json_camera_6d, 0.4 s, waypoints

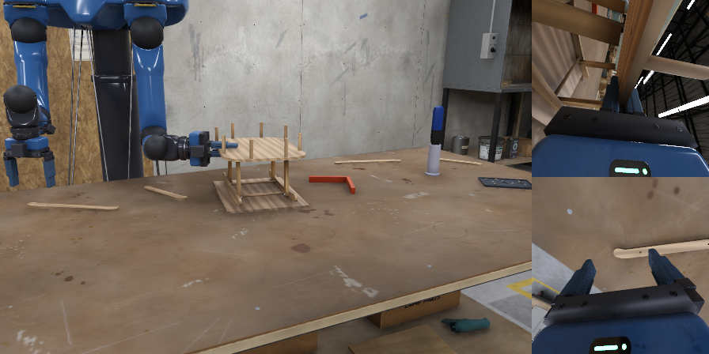R -636 13 1236, 0 96 27, 100 3 -9, 94. L -93 -79 1295, 100 3 -7, 1 -96 -26, 11. Base. Camera 406, 0 -96 -26
{"right": {"position": [-0.636, 0.013, 1.236], "rotation": [0.091, -0.266, 0.960, 0.996, 0.026, -0.088], "gripper": 0.094}, "left": {"position": [-0.093, -0.079, 1.295], "rotation": [0.075, -0.263, 0.962, 0.007, -0.964, -0.264], "gripper": 0.011}, "base": [0.000, 0.000, 0.000]}

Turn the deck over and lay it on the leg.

{"right": {"position": [-0.636, 0.013, 1.236], "rotation": [0.091, -0.265, 0.960, 0.996, 0.026, -0.088], "gripper": 0.094}, "left": {"position": [-0.094, -0.074, 1.296], "rotation": [0.075, -0.256, 0.964, 0.000, -0.966, -0.257], "gripper": 0.000}, "base": [0.000, 0.000, 0.001]}
